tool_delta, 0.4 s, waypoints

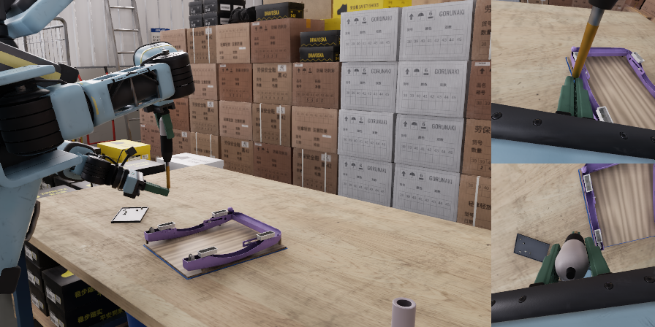R -237 210 1374, 17 98 11, 54 0 -84, 35. L -253 387 1369, 89 39 21, 23 0 -97, 1. Base. Camera 514, 0 22 98, 100 2 0

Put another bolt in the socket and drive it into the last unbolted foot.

R500502500487500565465 L498501500500500500499 B500500500
